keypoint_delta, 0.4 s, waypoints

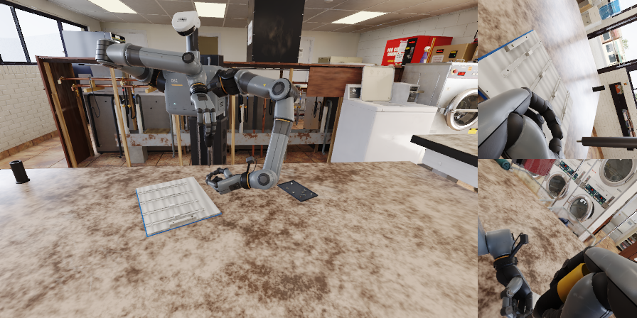R -107 217 793, 2 100 -4, 34 -4 -94, 27, tips 17 27 123, 26 70 125, 6 70 124, -14 42 56. L -98 389 783, -66 -9 74, 67 -51 54, 0, tips 17 -39 107, 24 -52 108, 6 -44 71, -13 -41 63. Base. Camera 1245, 1 38 92, 100 -2 0

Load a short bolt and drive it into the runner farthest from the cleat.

R451519524505500486495501515t504533487i500484496m499483493r500500500 L638471447488581486490582472t500505500i501492500m500500504r500500503
